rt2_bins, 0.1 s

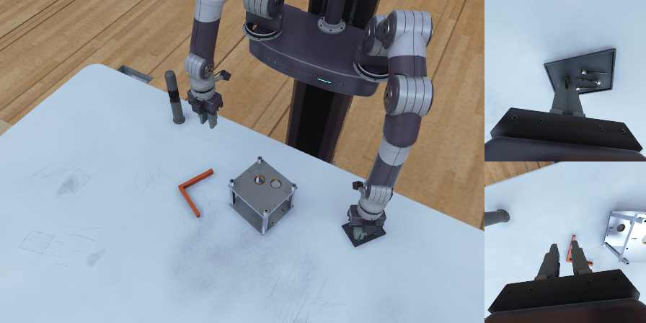R 382 -203 965, -2 3 -100, 7 100 3, 26. L 410 349 781, 9 5 -99, -49 87 0, 4. Base. Camera 1017 290 1863, -50 -29 -81, -50 87 0

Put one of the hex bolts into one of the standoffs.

0 130 138 134 137 130 128 177 129 126 136 126 129 132 255 128 128 128
